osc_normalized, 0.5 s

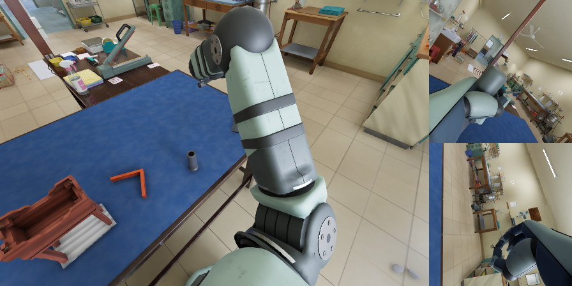R 502 -599 1081, -15 -60 -79, 58 -69 42, 0, tips 15 33 90, 16 44 92, 6 37 56, -8 35 50. L 589 304 1216, 17 -99 3, -99 -17 -1, 0, tips 29 -55 86, 17 -33 56, 5 -32 55, -8 -30 51. Base. Head -47 48. Camera 108 -58 1416, 46 -49 -74, -73 -69 0

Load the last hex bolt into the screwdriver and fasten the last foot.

[0.003, 0.004, 0.001, 0.000, 0.000, 0.000, 1.00, 0.000, 0.000, 0.000, 0.001, -0.001, -0.006, 0.000, 0.000, 0.000, 0.000, 0.000, 0.000, 0.003, 0.004, -0.002, 0.000, 0.000, 0.000, 1.00, 0.000, 0.000, 0.000, 0.000, 0.000, 0.000, 0.000, 0.000, 0.000, 0.000, 0.000, 0.000, 0.000, 0.000, 0.000, 0.000, 0.000]
